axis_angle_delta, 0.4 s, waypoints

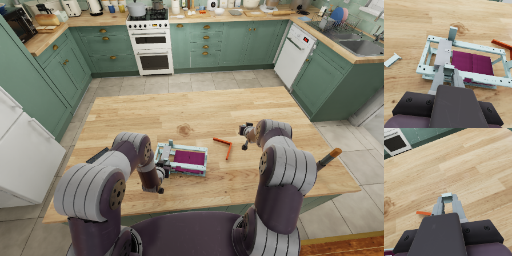R 631 -380 171, 75 -16 -64, -21 -98 0, 22. L 463 99 128, 76 -16 -63, -22 -98 0, 22. Base. Camera 20 -8 933, 64 -6 -76, -9 -100 0

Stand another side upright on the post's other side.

right position: -0.5 -0.5 0.0; rotation: -0.22 0.16 0.96 0.1; gripper: 2.0
left position: 0.0 0.0 0.0; rotation: -0.82 0.15 -0.56 0.1; gripper: 3.3
base: 0.0 0.0 0.0
